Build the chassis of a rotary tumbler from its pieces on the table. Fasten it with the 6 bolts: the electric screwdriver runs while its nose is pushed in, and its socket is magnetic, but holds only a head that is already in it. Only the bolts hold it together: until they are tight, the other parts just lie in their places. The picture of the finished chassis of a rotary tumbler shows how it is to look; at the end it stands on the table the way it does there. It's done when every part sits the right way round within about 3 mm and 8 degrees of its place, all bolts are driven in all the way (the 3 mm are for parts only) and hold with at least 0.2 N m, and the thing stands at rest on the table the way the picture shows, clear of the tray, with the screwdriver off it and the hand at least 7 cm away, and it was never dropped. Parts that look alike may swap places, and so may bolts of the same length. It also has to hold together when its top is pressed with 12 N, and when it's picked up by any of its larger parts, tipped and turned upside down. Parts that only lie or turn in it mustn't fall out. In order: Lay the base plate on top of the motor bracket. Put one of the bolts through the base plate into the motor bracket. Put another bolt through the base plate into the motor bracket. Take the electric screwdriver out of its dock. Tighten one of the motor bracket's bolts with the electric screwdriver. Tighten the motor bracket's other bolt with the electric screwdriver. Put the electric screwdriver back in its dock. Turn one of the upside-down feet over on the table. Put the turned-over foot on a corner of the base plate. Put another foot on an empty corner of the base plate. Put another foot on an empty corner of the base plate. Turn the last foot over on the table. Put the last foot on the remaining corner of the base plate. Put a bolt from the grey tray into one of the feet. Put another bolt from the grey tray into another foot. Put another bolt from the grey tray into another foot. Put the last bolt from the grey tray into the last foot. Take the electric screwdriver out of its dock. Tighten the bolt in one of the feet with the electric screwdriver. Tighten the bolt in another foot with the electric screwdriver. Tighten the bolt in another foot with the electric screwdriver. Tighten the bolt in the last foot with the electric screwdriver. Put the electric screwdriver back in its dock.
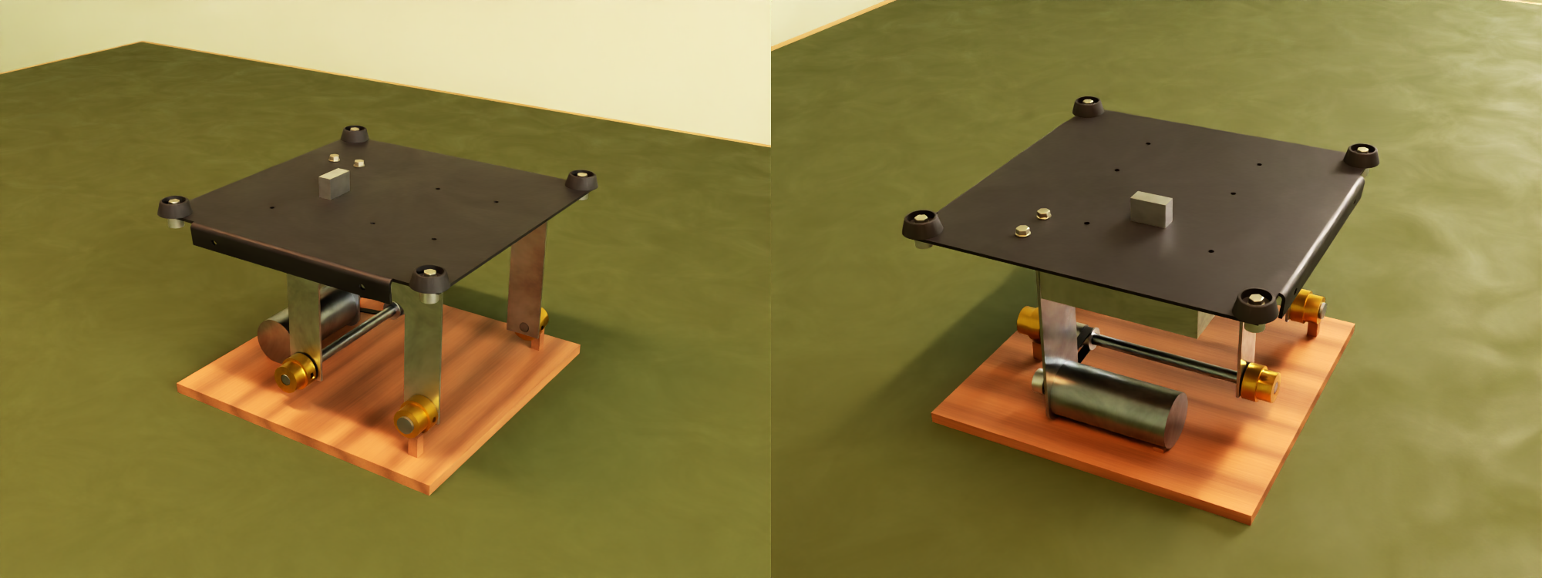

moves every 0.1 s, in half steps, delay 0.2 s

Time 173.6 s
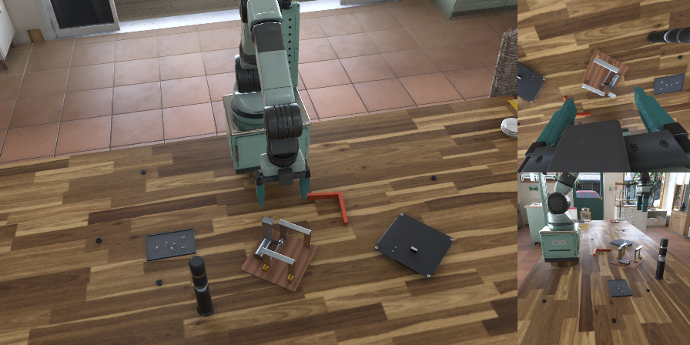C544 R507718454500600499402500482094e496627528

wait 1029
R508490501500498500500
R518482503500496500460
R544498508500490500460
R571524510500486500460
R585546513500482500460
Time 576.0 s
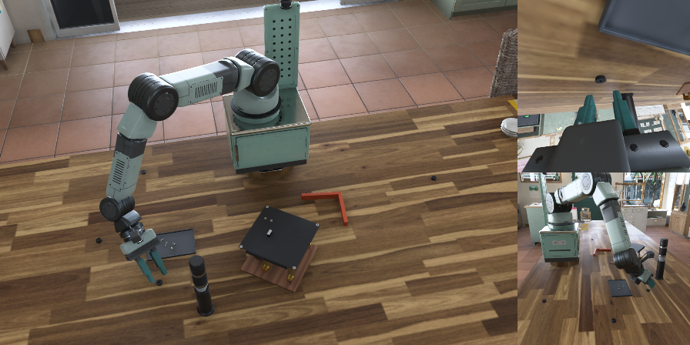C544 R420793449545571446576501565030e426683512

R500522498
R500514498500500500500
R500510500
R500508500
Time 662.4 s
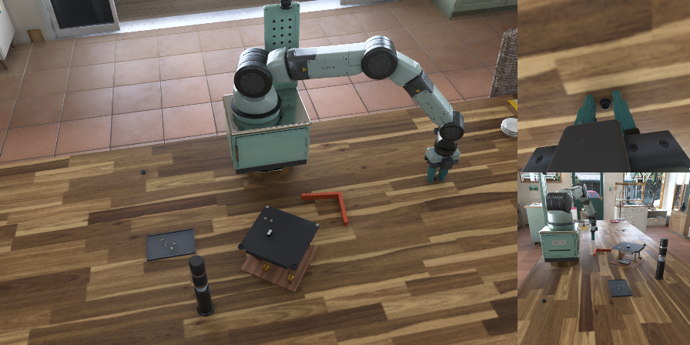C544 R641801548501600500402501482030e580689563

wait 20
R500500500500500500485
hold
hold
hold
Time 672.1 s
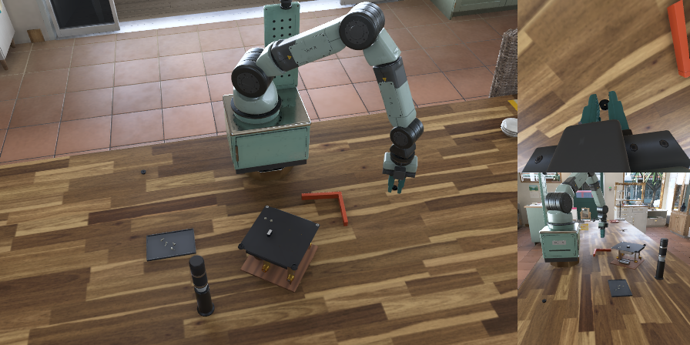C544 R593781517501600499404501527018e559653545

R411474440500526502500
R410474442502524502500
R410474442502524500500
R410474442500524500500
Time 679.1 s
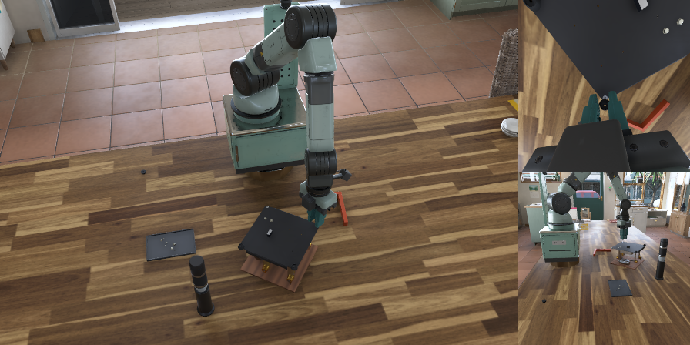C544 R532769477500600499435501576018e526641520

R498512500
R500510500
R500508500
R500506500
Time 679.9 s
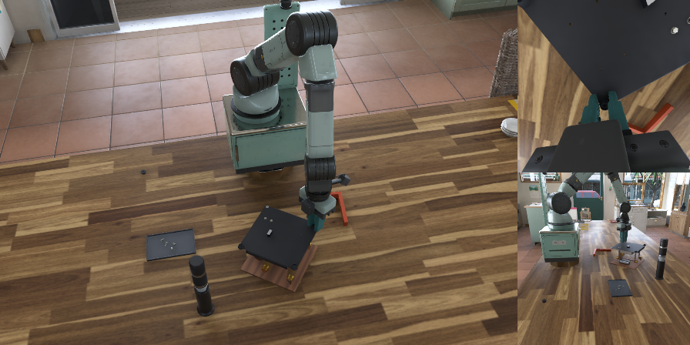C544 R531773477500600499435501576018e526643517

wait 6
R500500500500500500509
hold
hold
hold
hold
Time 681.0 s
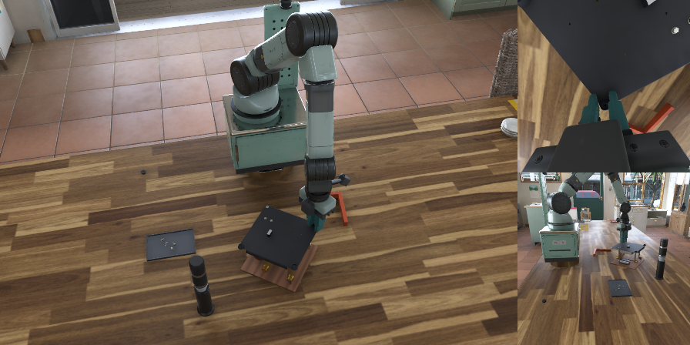C544 R531773477500600499435501576027e526643517

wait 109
R496486500
R486472501500498500503
R456470498500494498500
R426474494500492498500
R408480492502490498500
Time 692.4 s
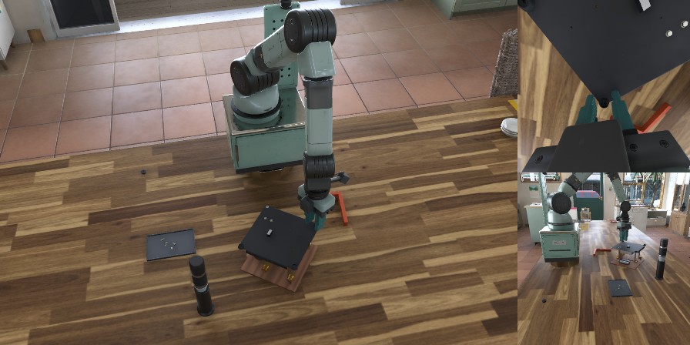C544 R529770477501600499434501575030e522640519

R396486491502488498500
R392492493502488498500
R396496493502488498500
R394498497504490498500
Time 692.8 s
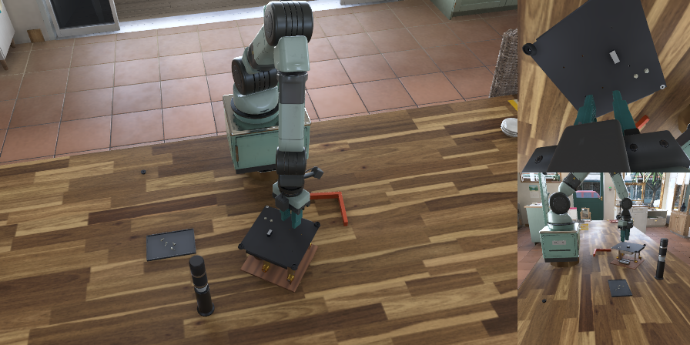C544 R508766476502600500428502570030e506636517

R394500501504490498500
R395502507504488498500
R392502515504488496500
R398502522506488497500
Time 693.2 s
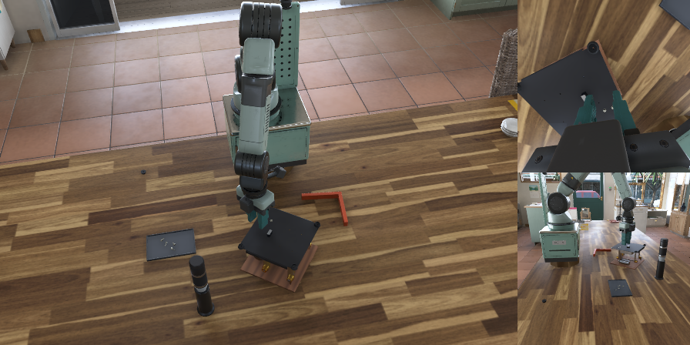C544 R485765476504600503423501563030e490636514

R397504528506488497500
R401508534508488495500
R402510540508488495500
R402512544510488495500
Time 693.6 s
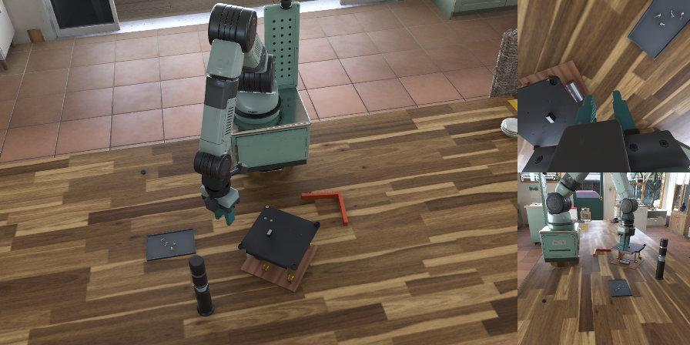C544 R462766481507599508417501556030e475638514

R407512551510488495500
R409512557512490495500
R413514561513490493500
R416516563513488493500
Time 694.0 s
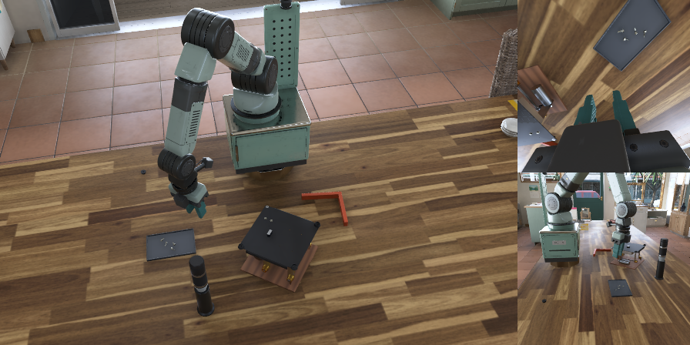C544 R441769492510598516412501548030e461642515

R418516569514488495500
R423516576516488495500
R429518578517488493500
R433522587519488494500
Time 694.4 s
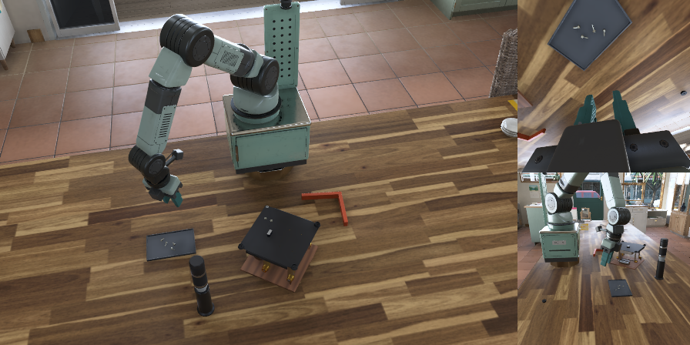C544 R423772506513595528409501540030e449647517

R437522587519490494500
R442522590521490494500
R448522592520488496500
R452522592520488496500
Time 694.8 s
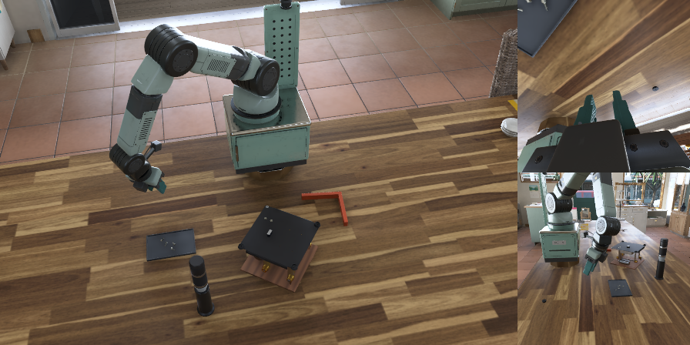C544 R409777526515590542405501532030e438656518

R454522597520490496500
R454524597520490496500
R454528597522488496500
R459532587520490496500
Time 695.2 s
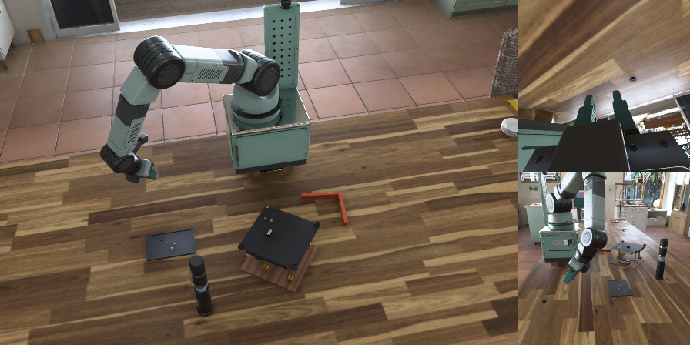C544 R398782546515581556403501525030e430665519

R463536579518492498500
R475536554512494499500
R488534527506496500500
R495520508502498500500
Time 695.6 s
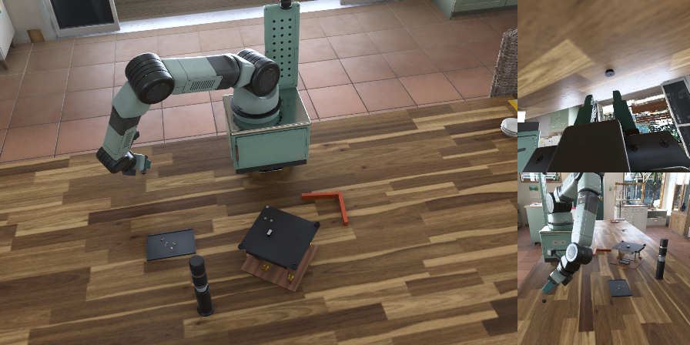C544 R390789565513572568402501518030e423677519

hold
hold
hold
hold
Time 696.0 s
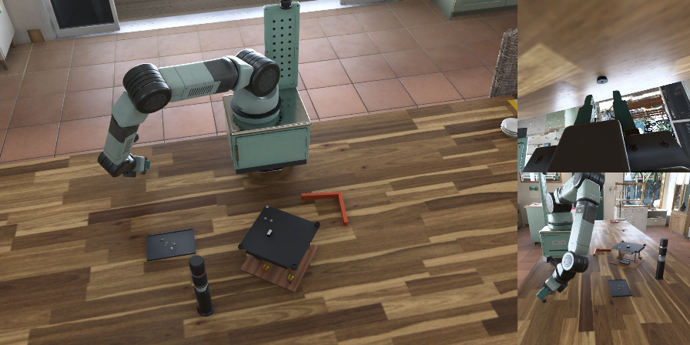C544 R389793567513571569401501517030e422680518

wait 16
R498506502
R496518502500498502500
R498524502
R500522502
R500516502
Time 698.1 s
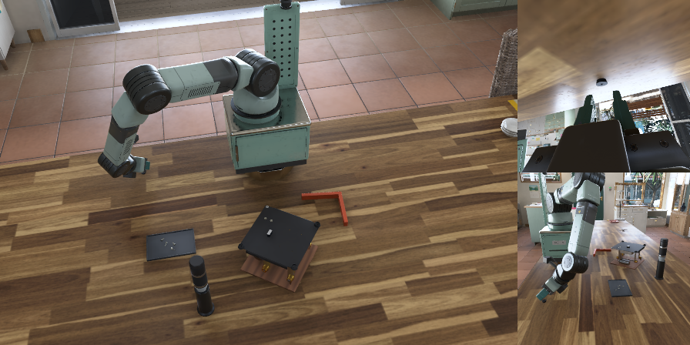C544 R389795567511571569401500516030e421683518

R500510500
R500506498
R500506498
hold
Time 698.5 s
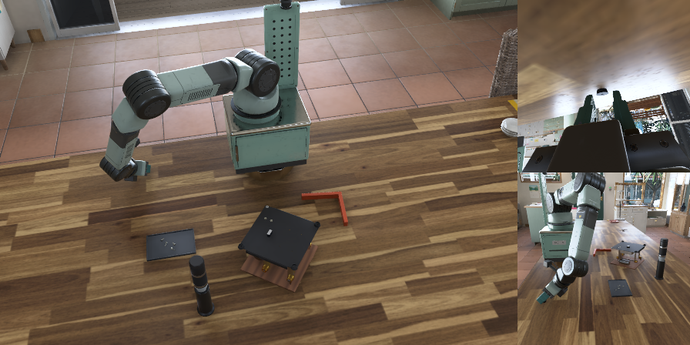C544 R389798567511571569401500516030e421685518

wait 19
R500500500500500500497
R500500500500500500509
hold
R500500500500500500497
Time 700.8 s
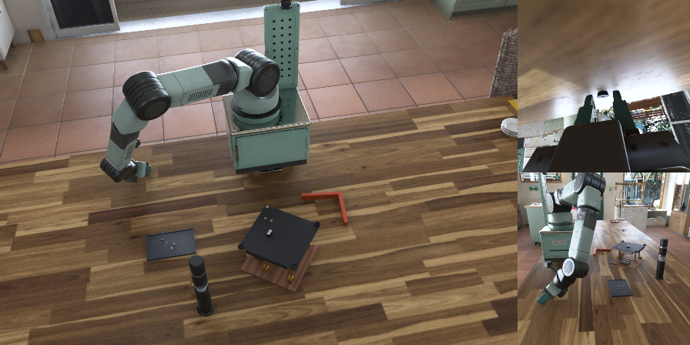C544 R389799567511571569401500516029e421685518

hold
hold
R500500500500500500497
hold
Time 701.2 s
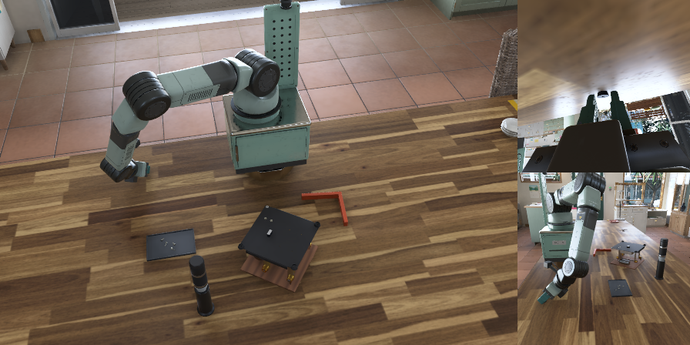C544 R389799567511571569401500516023e421685518

R500500500500500500497
hold
hold
hold
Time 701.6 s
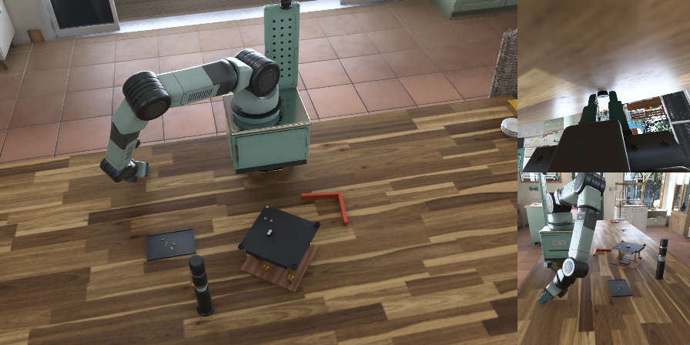C544 R389799567511571569401500516018e421685518

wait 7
R500500500496500500500
R500498502486500501500
R500496502472500504500
R500494500457500506500
R500494502451500508500
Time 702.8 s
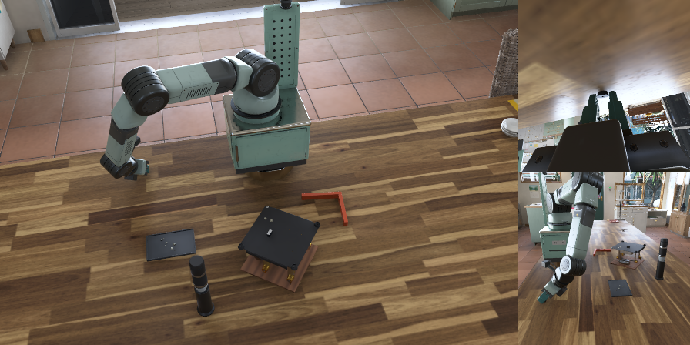C544 R389798567510579561401500516018e419680522

R500498502453500508500
R500504500457500506500
R500506500461502505500
R500506500465502505500
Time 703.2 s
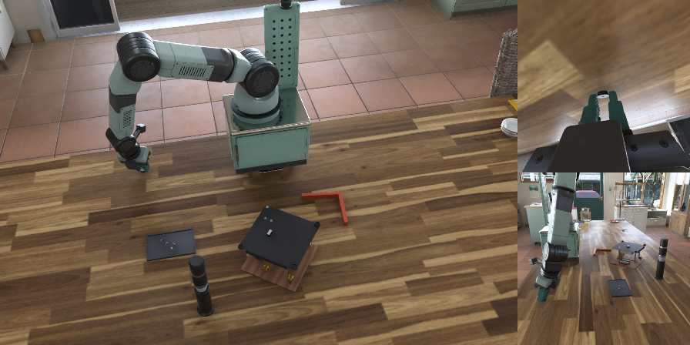C544 R388798567505595531401500516018e414666543

R500506498467500505500
R502506500469500505500
R500504504476500504500
R499504508484500503500
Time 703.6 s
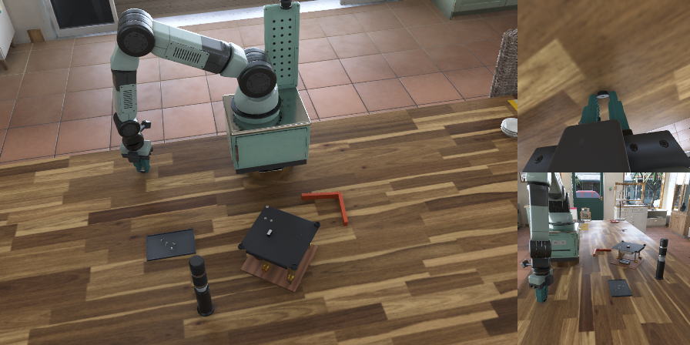C544 R389799567501600507401500517018e410662564

R503504512
R503504512
R503504514
R503504516
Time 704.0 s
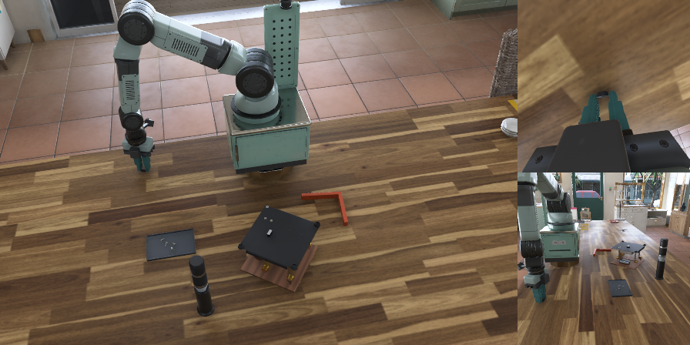C544 R389800569500600500401500516018e410662574

R503504516
R503504514
R503504514
R501502512
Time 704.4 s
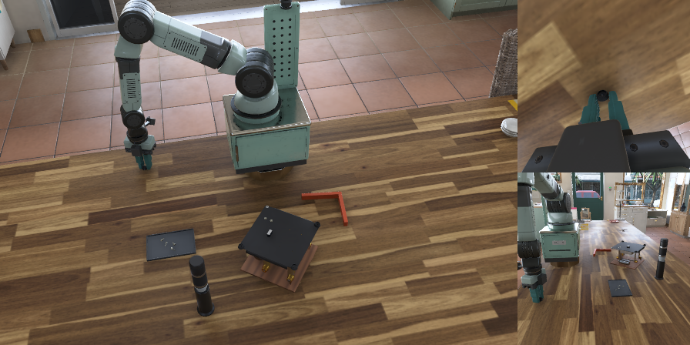C544 R389801572500600500401500517018e409663576

hold
R500500500
hold
hold
hold
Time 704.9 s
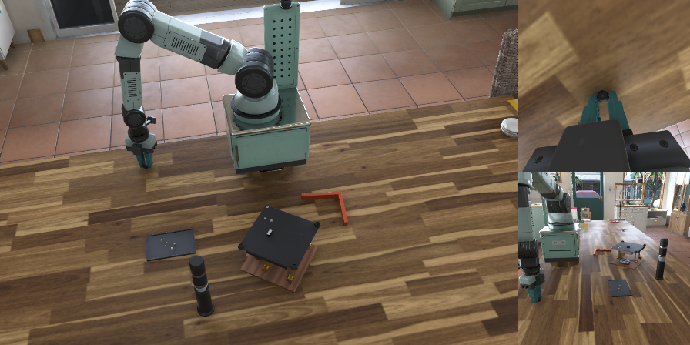C544 R390801574500600500401500517018e409663577

hold
hold
R500500500500500500510
hold
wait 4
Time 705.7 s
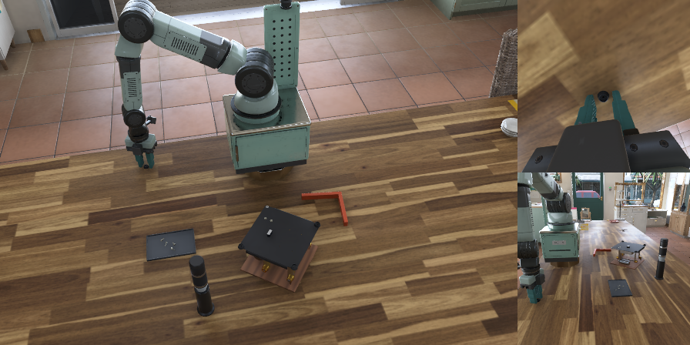C544 R390801574500600500401500517028e409663577

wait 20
R500502500
R500502500500500500486
hold
hold
hold
hold
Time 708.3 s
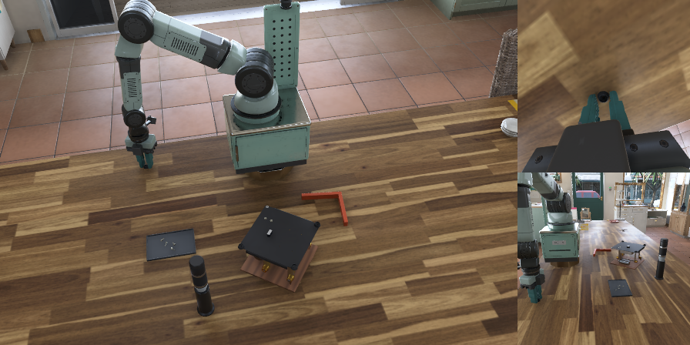C544 R390801574500600500401500517018e409663577

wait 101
R502494498500498500500
R505480492500496500500
R510466477500492500500
R522458454500482500500
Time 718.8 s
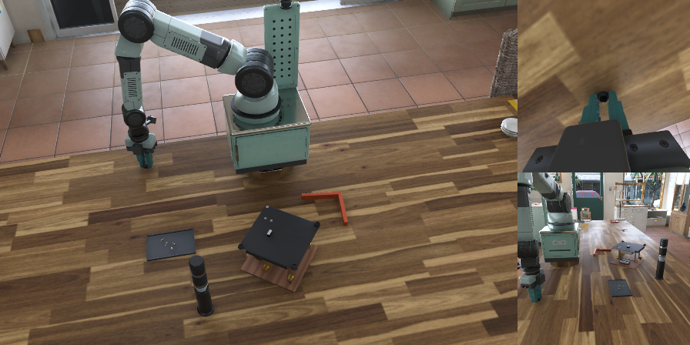C544 R390799573500600500401500515018e410661577

R532456434500472500500
R539458423500466498500
R543458415500464498500
R543460413500464500500
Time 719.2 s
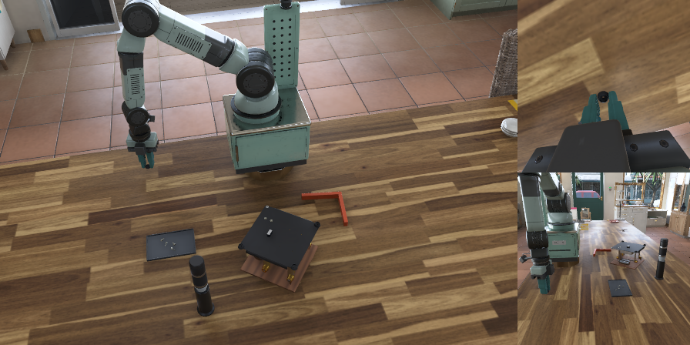C544 R396790560500600500400500496018e416652567

R543464413500464500500
R547466414500462500500
R553468416500462500500
R557470420500460498500
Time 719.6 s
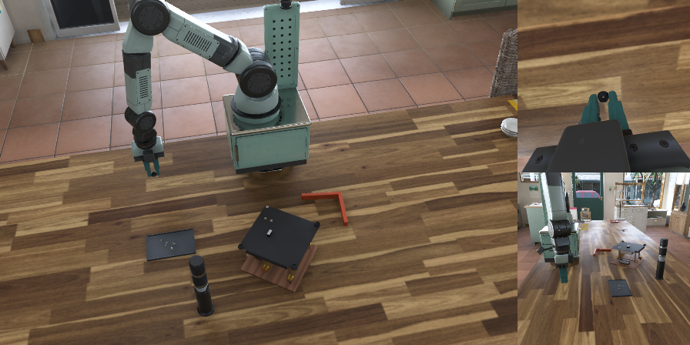C544 R406782541500600500405500468018e425644554

R563470423500460498500
R566470425498460500500
R572472430500458500500
R576472434500458500500
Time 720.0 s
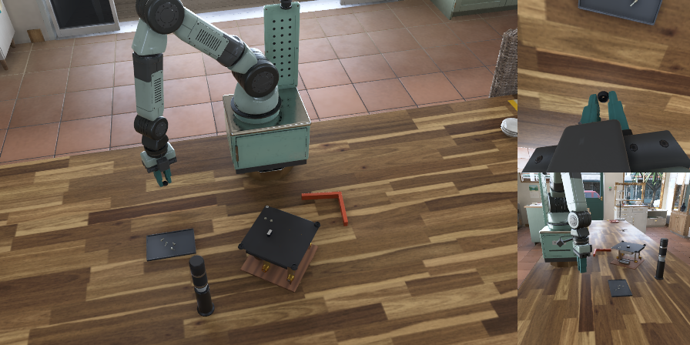C544 R420775524500600500419500442018e436639544

R579476438500458500500
R581480445500458498500
R587482447500456498500
R590482455500456500500
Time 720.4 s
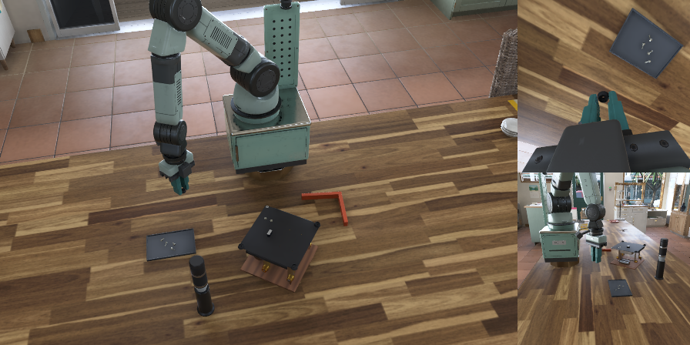C544 R437770510500600500442500419018e447634537

R596482460498454500500
R593484466500454498500
R597486472500454498500
R600490480500454500500
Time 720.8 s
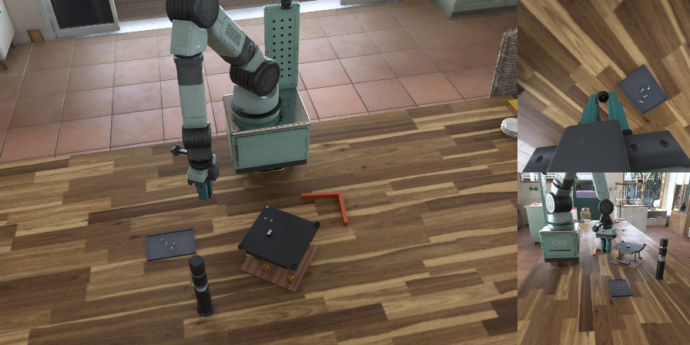C544 R457766501500600500473500404018e458631532

R604494485500452500500
R599496490500454498500
R599500494500454498500
R593506496500456500500
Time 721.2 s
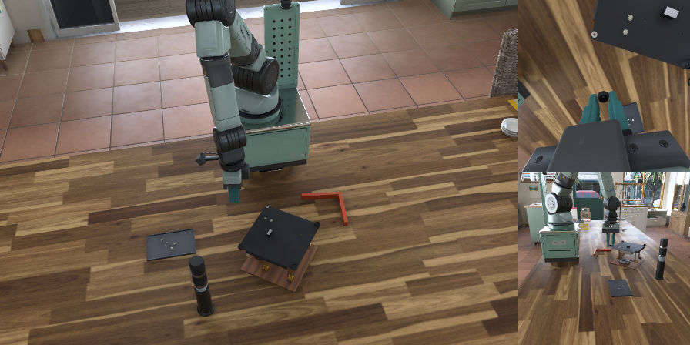C544 R480764498500600500508500400018e470630527

R575512496500466500500
R548520496500478498500
R522522498500490498500
hold
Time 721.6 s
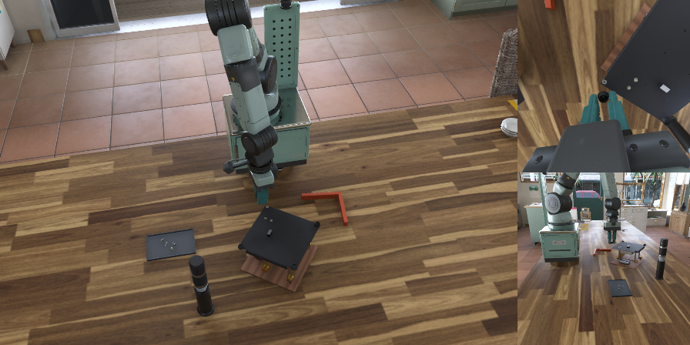C544 R496767497500600500534500406018e479632521

R502502500
R500500500
hold
hold
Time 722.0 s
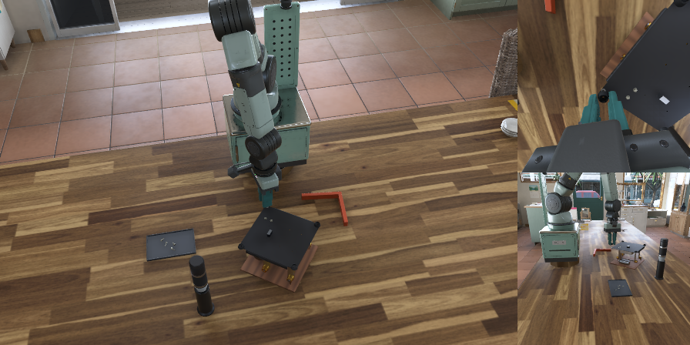C544 R497768497500600500535500406018e480633520

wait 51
R500502500
R500510500498498500500
R500516500
R498516500
R498514500
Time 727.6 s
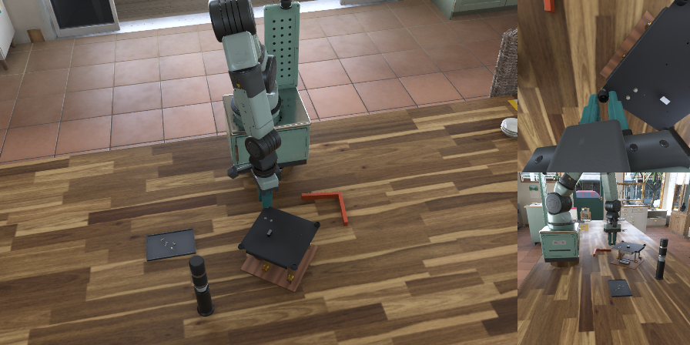C544 R497770497501600500536500407018e482634518

R500510500
R500508500
R500506500
R500504500
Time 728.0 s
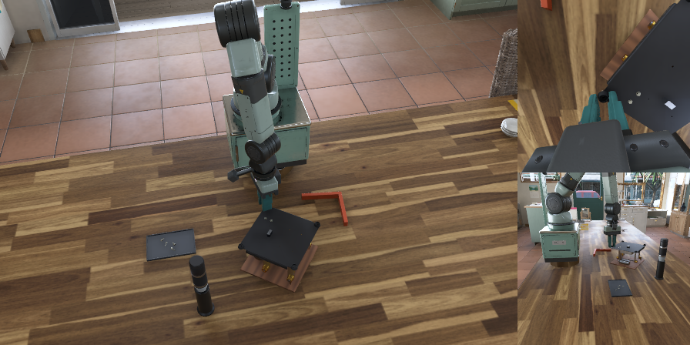C544 R496772497501600500536499407018e484635516

R500504500
hold
hold
hold
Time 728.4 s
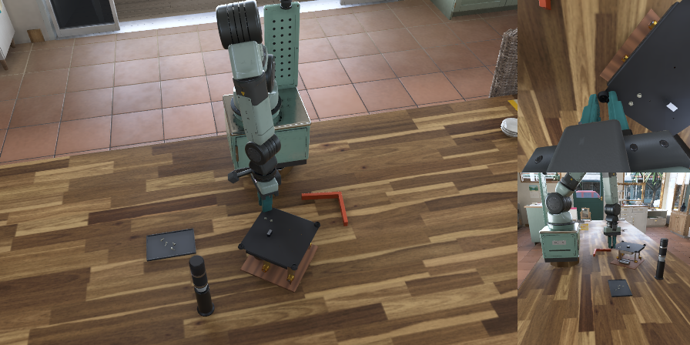C544 R496774497500600500536499407018e485636515

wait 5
R500500500500500500515
R500500500500500500509
hold
hold
hold
hold
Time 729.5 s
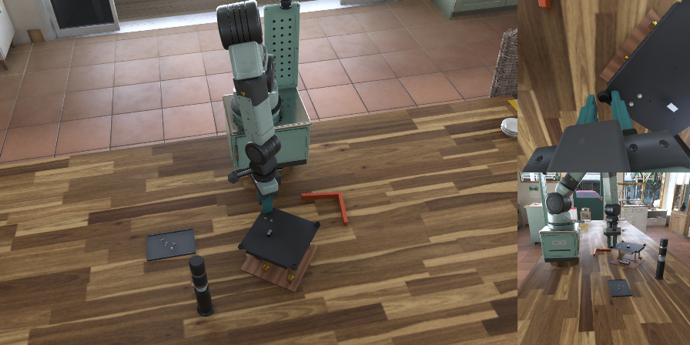C544 R496774497500600500536499407027e485636515

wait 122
R496488498500504500500
R490474495500512500483
R473476488500532500500
R453490480500552500500
R442502475500564500500
